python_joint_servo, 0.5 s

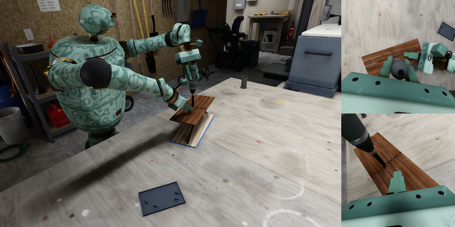R joints 118 27 -124 107 59 -28 -114, 574 -12 147, 47 55 -69, 77 -64 1, 0. L joints 110 26 -80 93 116 -98 58, 579 48 286, 32 -26 -91, -64 -77 -1, 31. Torso joints 245. Base. Camera 782 -847 601, -30 82 -48, 95 31 -6
right.servo_j([2.058, 0.472, -2.160, 1.860, 1.036, -0.483, -1.993])
right.gripper.move(0.000)
left.servo_j([1.920, 0.452, -1.402, 1.625, 2.021, -1.704, 1.018])
left.gripper.move(0.031)
torso.move(0.245)
base.move(0.000, 0.000, 0.000)

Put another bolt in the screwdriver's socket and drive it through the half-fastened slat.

left.servo_j([1.921, 0.448, -1.401, 1.609, 2.034, -1.709, 1.008])
left.gripper.move(0.000)
